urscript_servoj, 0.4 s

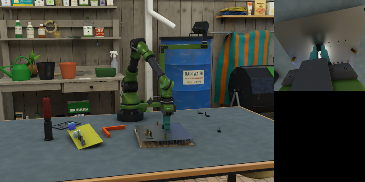R joints -4 30 16 105 -26 54 -74, 398 121 56, 0 0 -100, 100 -7 0, 16. Camera 1863 -316 510, -97 19 -17, 19 98 -1
servoj([-0.0696, 0.5299, 0.2855, 1.8389, -0.4501, 0.9341, -1.2831])
rq_move(213)

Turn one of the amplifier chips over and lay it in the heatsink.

servoj([-0.0634, 0.5414, 0.2899, 1.8452, -0.4431, 0.9170, -1.2898])
rq_move(223)
